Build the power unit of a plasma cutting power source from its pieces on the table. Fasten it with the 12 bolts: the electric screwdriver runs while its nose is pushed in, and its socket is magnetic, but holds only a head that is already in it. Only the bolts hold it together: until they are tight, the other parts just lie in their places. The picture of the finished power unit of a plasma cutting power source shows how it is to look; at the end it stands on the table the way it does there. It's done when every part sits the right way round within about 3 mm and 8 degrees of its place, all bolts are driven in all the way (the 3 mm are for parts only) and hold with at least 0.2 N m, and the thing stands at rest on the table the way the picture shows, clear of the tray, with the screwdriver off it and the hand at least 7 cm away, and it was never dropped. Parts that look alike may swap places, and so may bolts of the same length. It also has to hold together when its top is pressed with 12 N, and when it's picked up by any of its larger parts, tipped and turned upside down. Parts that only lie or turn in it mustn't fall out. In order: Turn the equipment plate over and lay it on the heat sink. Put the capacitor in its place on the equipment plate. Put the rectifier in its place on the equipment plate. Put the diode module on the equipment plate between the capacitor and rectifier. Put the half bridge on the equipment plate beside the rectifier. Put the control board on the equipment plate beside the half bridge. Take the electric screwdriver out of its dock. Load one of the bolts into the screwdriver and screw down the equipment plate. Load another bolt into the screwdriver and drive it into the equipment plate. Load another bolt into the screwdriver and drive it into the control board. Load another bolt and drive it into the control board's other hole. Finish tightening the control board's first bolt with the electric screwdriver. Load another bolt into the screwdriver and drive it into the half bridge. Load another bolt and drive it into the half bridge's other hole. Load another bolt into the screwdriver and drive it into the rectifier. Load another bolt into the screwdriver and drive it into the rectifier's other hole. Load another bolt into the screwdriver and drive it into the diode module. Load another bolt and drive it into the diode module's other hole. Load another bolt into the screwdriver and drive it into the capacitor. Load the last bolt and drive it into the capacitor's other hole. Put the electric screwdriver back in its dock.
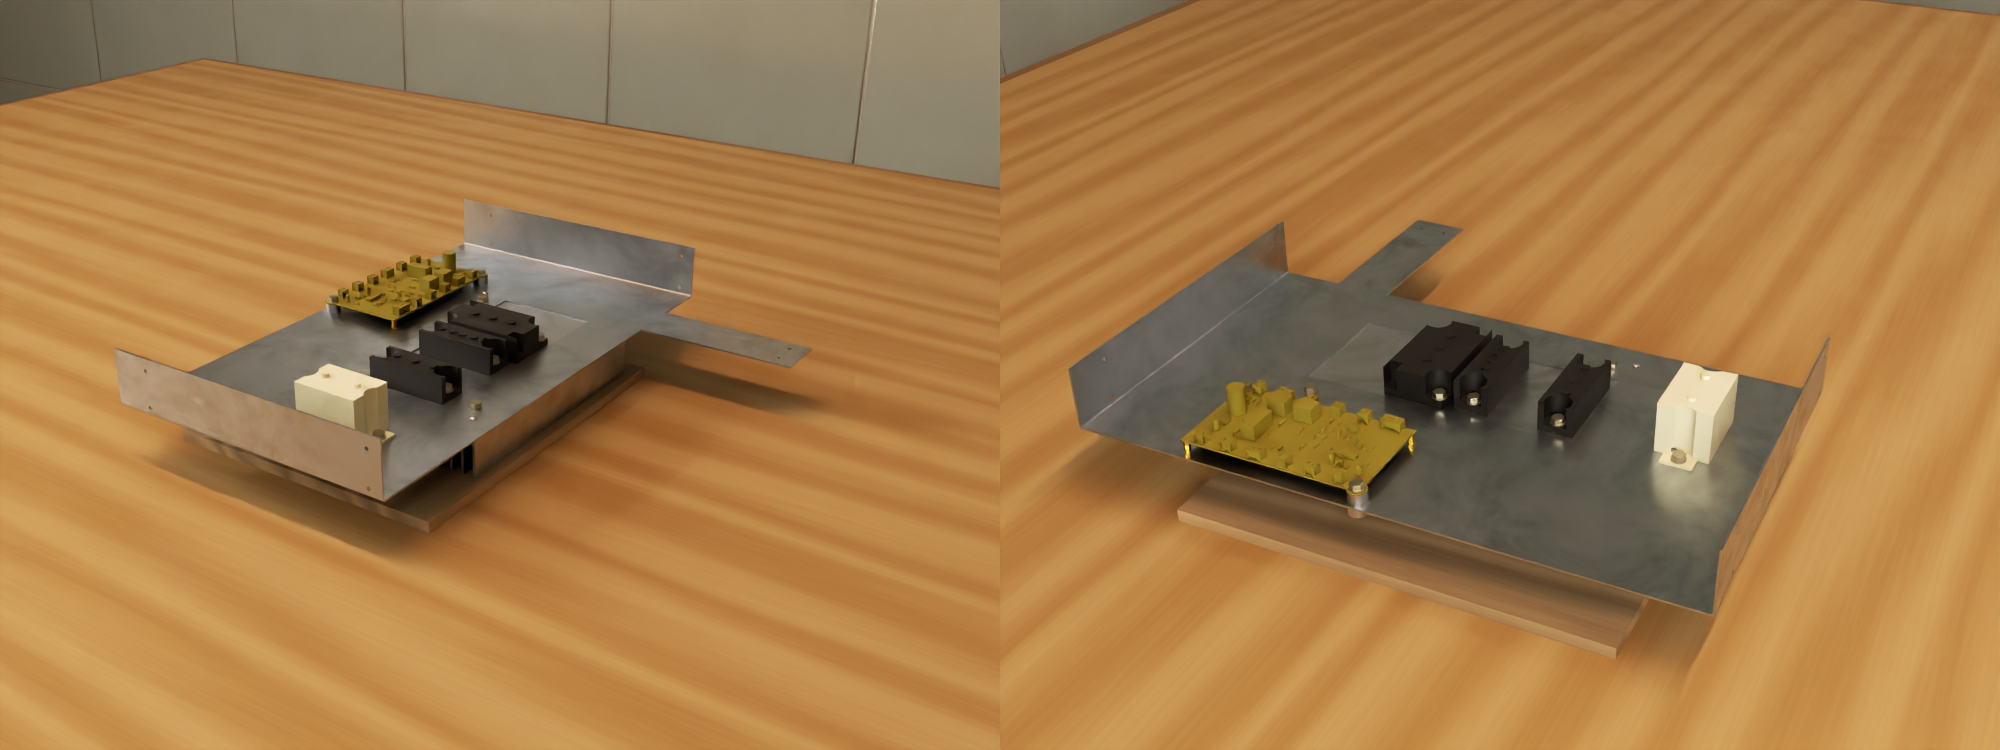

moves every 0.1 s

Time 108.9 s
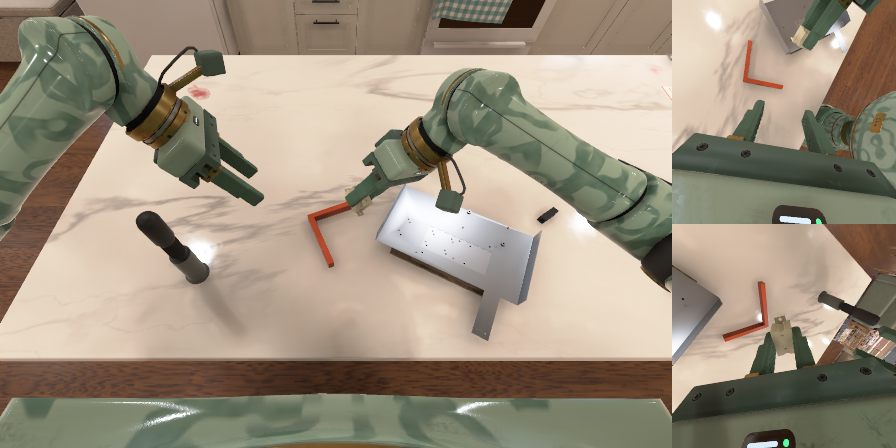C558 R511604324442581504433455441023e598575285 L466587322549587499535480408054e387572278 E500558

R520515507521465488500 L445495495487477516500e470465488
R520516507520463488500 L444497495489476516500
R520516507518462488500 L442500495490475516500
R520517507516462488500 L441504495491475516500
R520518506514461488500e495504501 L440507494493474517500
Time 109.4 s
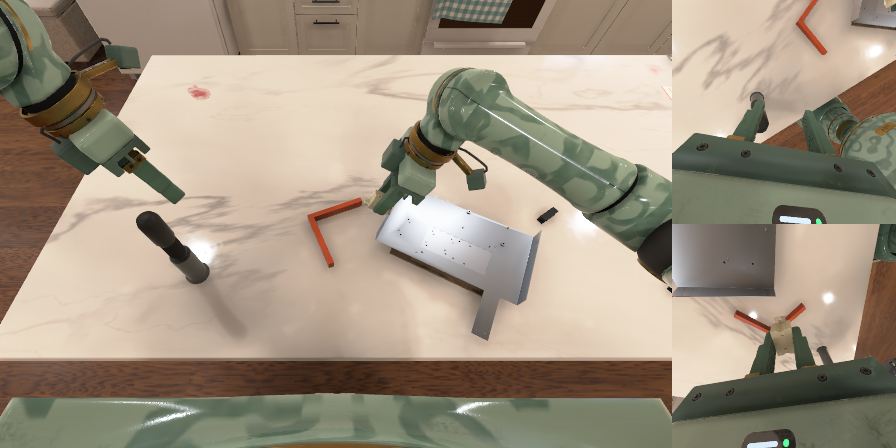C558 R522612330460592500486494401023e596574287 L434586320523597498576481438054e373555269 E500558

R520519507513460488500 L444509495495475516500
R520519508511460488500 L449510496497477515500
R521519508509460488500 L459509497498481512500
R521519508507459488500 L472506498499487508500
R519520507505462489500 L485503498499493505500
